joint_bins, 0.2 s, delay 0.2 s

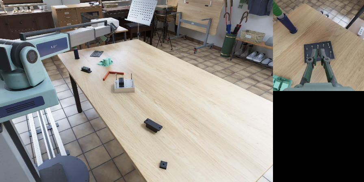R joints -41 83 286 271 43 -86 -97, 711 769 863, -46 50 -73, 73 68 0, 11. Torso joints 665. Base. Camera 94 -851 1428, 46 70 -55, 84 -55 1

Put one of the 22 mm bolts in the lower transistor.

128 128 128 128 128 128 128 21 127 128 128 128
